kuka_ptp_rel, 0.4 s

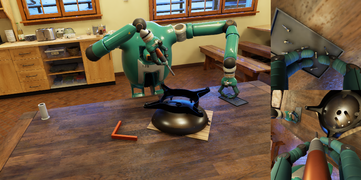R joints 91 48 -41 106 100 -85 142, 445 4 311, 0 53 -85, 44 -76 -48, 19, tips 0 -19 145, 12 17 146, -12 17 146. L joints 81 90 -96 105 -97 52 -99, 420 437 3, 6 6 -100, -73 -68 -8, 8, tips 0 13 129, 12 -12 130, -12 -13 130. Torso joints 445. Base. Camera 1452 -291 614, -91 11 -41, 15 99 -8

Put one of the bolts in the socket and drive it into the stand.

R: GRIP(4.3)
L: PTP_REL {A1 -0.03, A2 -0.10, A3 0.11, A4 -0.23, A5 0.12, A6 0.05, A7 -0.17}
L: GRIP(2.5)
L: SET_thumb({thumb_x 0.0, thumb_y -4.1, thumb_z -2.1})
L: SET_index({index_x 0.0, index_y 3.3, index_z -1.2})
L: SET_middle({middle_x 0.0, middle_y 3.3, middle_z -1.1})
